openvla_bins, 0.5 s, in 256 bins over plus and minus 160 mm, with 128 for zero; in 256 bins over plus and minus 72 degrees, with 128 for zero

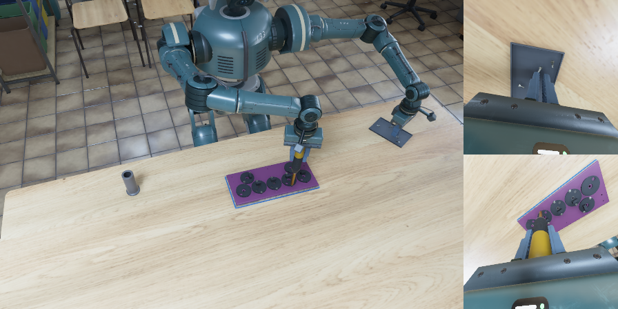R 214 8 1108, 0 64 77, -99 -9 7, 30. L 663 -89 1391, -1 64 76, -75 51 -43, 8. Base. Camera 1031, 1 -64 -77

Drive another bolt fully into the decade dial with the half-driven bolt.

129 130 129 128 128 128 0 127 125 124 128 128 128 21 128 128 128
